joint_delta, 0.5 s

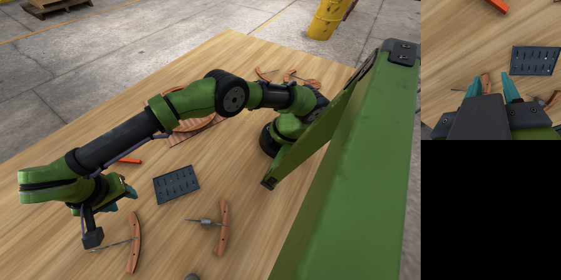R joints -58 61 18 42 -50 97 59, 271 520 92, 6 -6 -100, -31 -95 4, 46. Camera 23 444 534, 34 -44 -83, -79 -61 0

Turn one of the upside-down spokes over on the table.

R481552564407460538482500
